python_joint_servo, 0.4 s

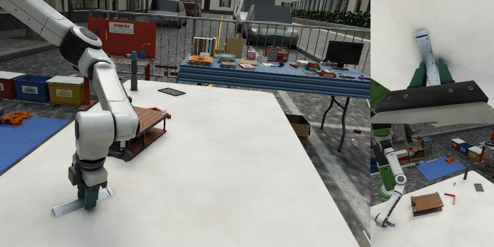R joints -9 58 97 58 -68 -83 77, 742 -220 783, -19 17 -97, 71 -65 -26, 31. Torso joints 532. Base. Camera 1040 -853 1266, -8 93 -36, 99 12 7
arm.servo_j([-0.153, 1.006, 1.685, 1.019, -1.186, -1.454, 1.341])
arm.gripper.move(0.031)
torso.move(0.532)
base.move(0.000, 0.000, 0.000)

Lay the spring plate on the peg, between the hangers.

arm.servo_j([-0.149, 1.000, 1.684, 1.009, -1.183, -1.447, 1.346])
